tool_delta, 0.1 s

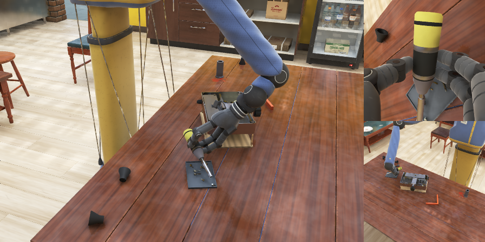R 58 673 1039, -69 72 0, 61 59 52, 31, tips 0 -27 176, 15 27 178, -15 26 178. Base. Camera 757, 0 48 87, 100 -1 0

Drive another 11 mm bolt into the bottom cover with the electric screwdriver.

R502481493493498491485t500520493i500482494m500484495 B500500500
